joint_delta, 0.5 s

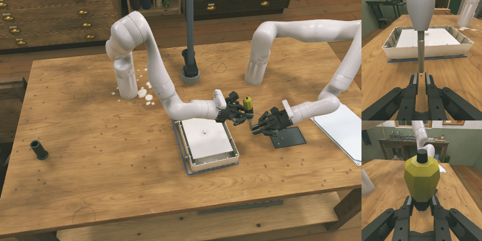R joints 15 47 -17 110 -98 52 -22, 423 154 195, -7 94 -33, 100 8 2, 32. L joints -51 67 -37 113 -32 43 145, 421 228 61, 0 -90 -44, -100 0 0, 14. Camera 1148 -214 1131, -61 8 -79, 14 99 0

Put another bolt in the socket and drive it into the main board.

R484395532498567434333468 L562417546431600610437543
